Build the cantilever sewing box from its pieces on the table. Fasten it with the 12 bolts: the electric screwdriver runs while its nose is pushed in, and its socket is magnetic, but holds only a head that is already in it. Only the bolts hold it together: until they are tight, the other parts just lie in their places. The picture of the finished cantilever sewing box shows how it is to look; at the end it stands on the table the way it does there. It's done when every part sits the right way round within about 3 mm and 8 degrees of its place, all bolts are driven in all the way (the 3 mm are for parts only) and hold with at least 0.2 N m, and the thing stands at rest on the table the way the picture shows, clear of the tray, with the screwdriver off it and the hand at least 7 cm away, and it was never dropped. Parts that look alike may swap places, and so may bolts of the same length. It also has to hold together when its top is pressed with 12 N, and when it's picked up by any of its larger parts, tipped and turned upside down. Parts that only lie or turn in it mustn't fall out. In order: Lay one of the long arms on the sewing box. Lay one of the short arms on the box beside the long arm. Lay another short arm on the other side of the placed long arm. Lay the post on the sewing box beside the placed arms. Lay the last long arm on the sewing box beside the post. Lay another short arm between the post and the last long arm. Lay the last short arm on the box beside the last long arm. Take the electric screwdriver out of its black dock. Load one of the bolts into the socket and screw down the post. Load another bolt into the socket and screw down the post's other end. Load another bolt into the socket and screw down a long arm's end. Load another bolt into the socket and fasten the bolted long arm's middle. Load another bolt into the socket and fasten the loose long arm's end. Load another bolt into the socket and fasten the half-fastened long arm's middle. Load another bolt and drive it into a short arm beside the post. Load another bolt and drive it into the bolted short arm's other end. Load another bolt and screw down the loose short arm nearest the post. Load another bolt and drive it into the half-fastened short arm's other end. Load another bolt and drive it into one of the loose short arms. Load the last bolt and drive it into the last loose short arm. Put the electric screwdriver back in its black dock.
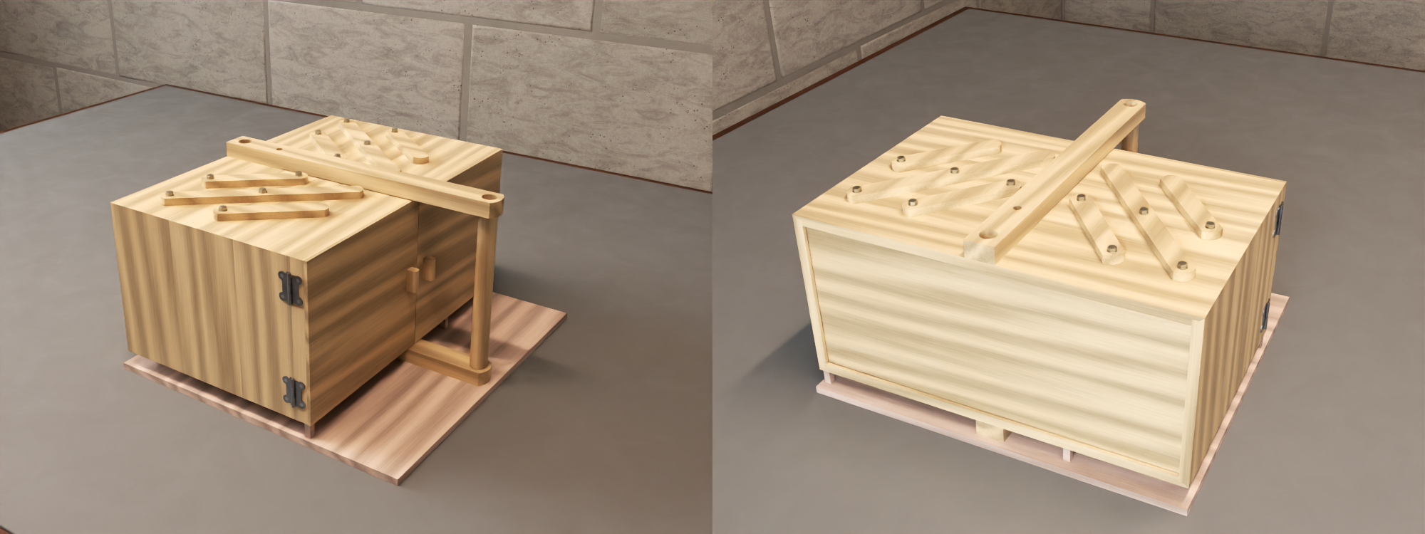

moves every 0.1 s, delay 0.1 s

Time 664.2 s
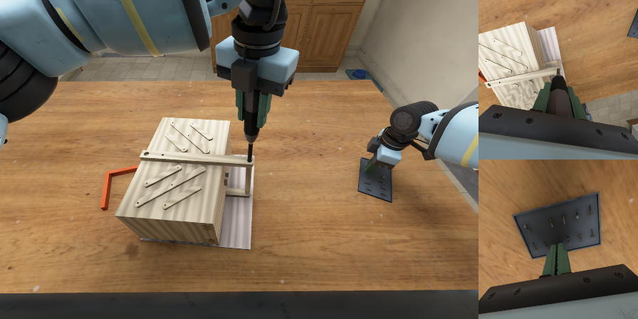C551 R606634347500600500458500409002e625553276 L506563325499600501586501450029e435523301

hold
hold
hold
Le502520504
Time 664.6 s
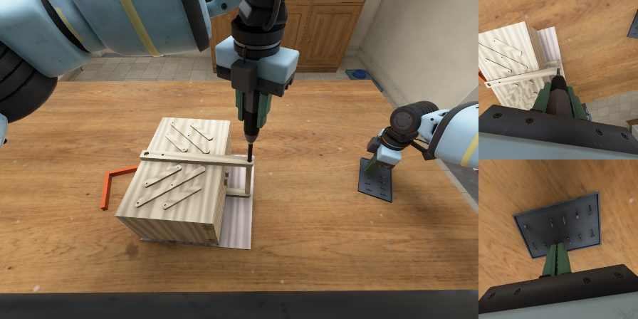C551 R606634347500600500458500409002e625553276 L506563325500600501587501450029e435523301

hold
hold
hold
hold
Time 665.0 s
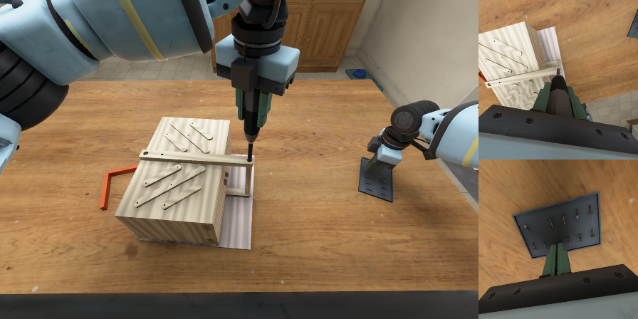C551 R606633346500600500458500409002e626553276 L506562325499600501586501450029e436527302

hold
hold
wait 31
R500500501
R500495501
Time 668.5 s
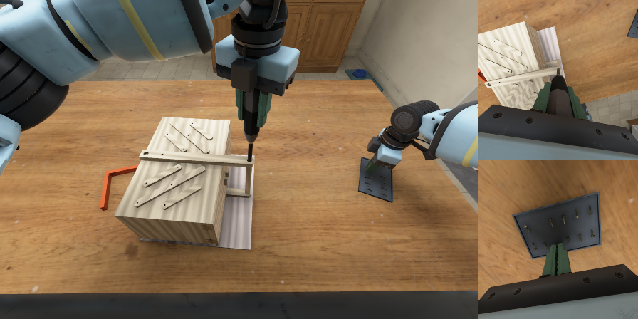C551 R606633346500600500458500409002e626553276 L506563325500600501586501450029e436527302

R499490500499501500500
R496485499498503499500
R492484497496505498500
R486485494493509497500
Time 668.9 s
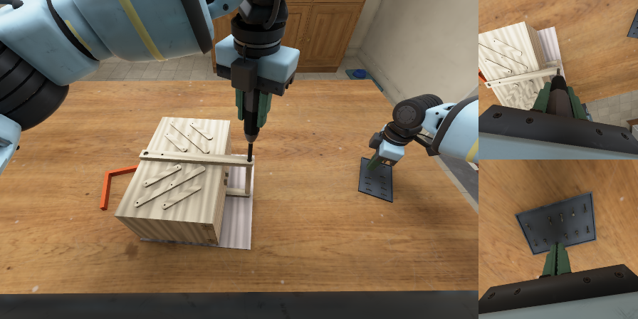C551 R605628346501600498455499411002e626551276 L506563325499600501586501450029e436527302

R482489491491512496500
R479492490490514496500
R479493490489514496500e485495515
R479492491489514496500
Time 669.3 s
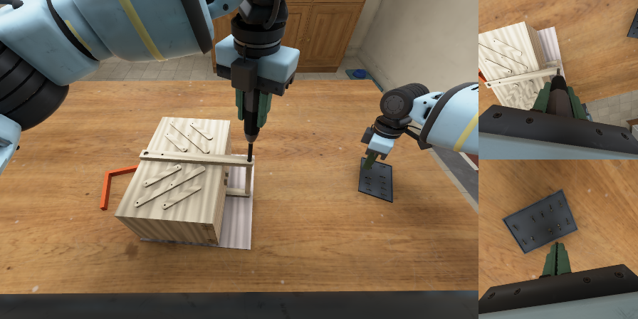C551 R597623342505599485439491421002e622549280 L506563325500600501586501450029e436527302

R479491492490514496500
R478492491490514496500
R479492490489515496500
R479492490489515495500
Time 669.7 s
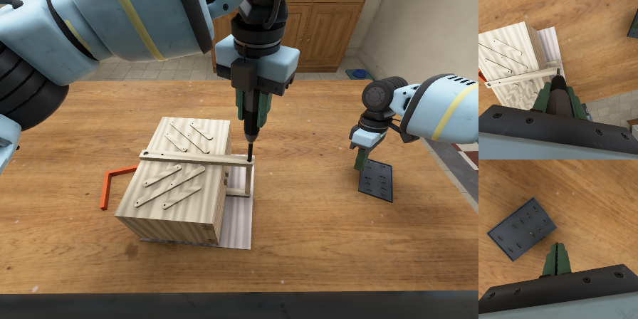C551 R588619338506595469423484438002e616548286 L506563325500600501586501450029e436527302

R479492491489514495500
R478491490490514496500
R478490490490514496500
R478490491489514496500e485499509
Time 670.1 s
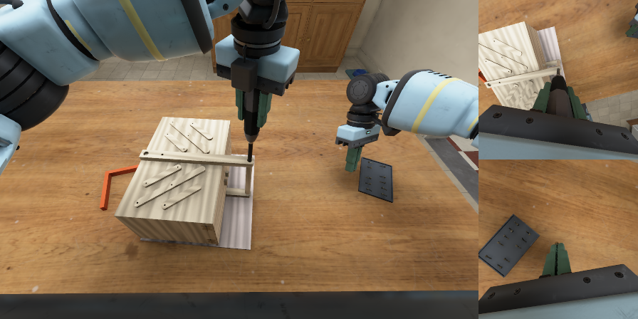C551 R579615333504588453411482459002e609549291 L506562325500600501586501450029e436527302

R478491492489514496500 L500506501
R478491492490515496500 L500501501e499497499
R477491492490515496500 L500495500e499490498
R477491491490514496500 L500485499e499481496
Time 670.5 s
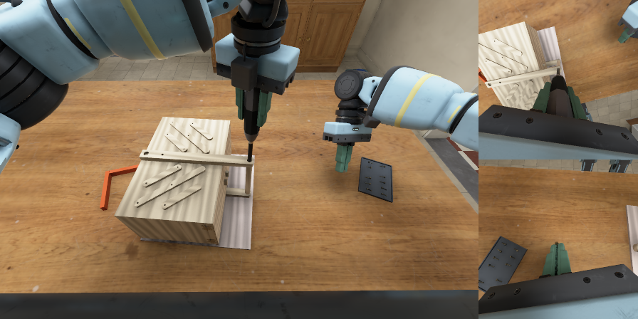C551 R569611330498580440403484482002e603549294 L506562325499600501586501450029e436527302

R477492490489514496500 L500477498501500499500e499475494
R477488491490514496500e491502504 L503472492503500497500e495472492
R477491490490514496500 L506483486505500495500
R477492490489515496500 L511492479507500491500
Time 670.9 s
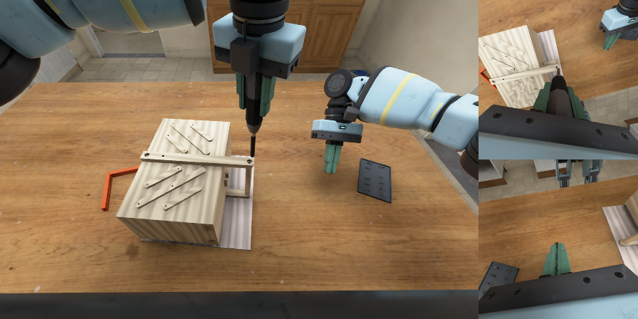C551 R559608326489570430401489505002e598549296 L507554323502600504587500450029e435517299

R477486493490515496500 L516491474511500487500
R477491491489514496500 L517499471512500487500
R476491492490514496500 L518501471512500487500
R476491493490515496500 L517504474510499488500
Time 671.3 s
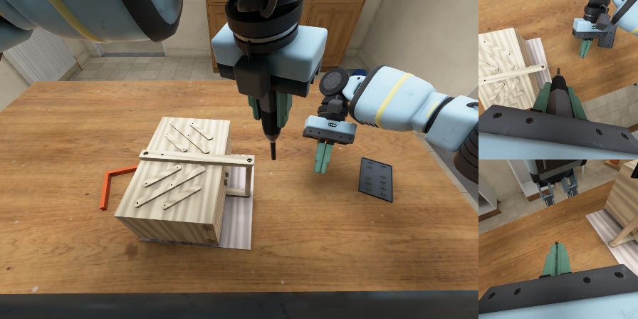C551 R549602322477560423404498527002e596552297 L514552311520596520586493449029e429515298

R477491493490515496500 L514506480508500490500
R478491493490514496500 L512510489505500493500
R481492494491512497500 L510514497502500496500
R485494496493509498500e501498499 L507512501
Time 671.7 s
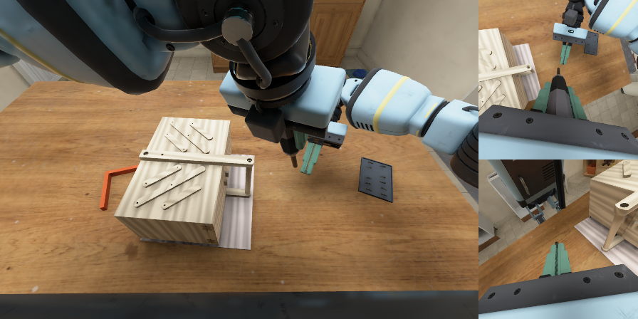C551 R539598319464551422412509546002e596553297 L520556304532590530585487449029e427517298

R491496497496506498500 L503508503
R495498498498503499500 L501503502501500500500
hold
hold
